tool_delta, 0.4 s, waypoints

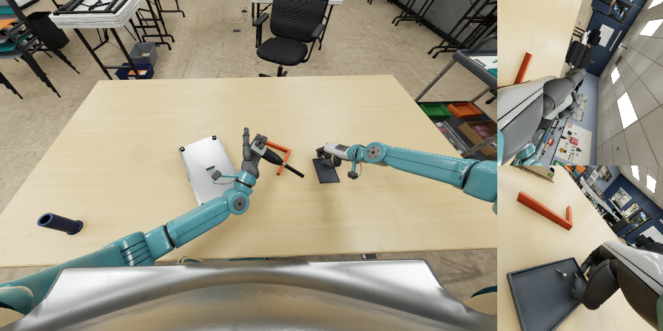R 313 608 403, -7 99 9, -57 -11 81, 4, tips 18 33 106, 18 60 108, 7 44 74. L 51 378 355, 48 -79 39, -11 -49 -87, 0, tips 66 -94 80, 21 -40 76, 5 -37 73. Base. Head -1 58. Camera 1368, 0 84 53, 100 0 0

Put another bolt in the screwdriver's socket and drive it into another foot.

R500498502501500500497t500505500i500495500m500500499 L500500501500500500500t498499500i501498494m500498494
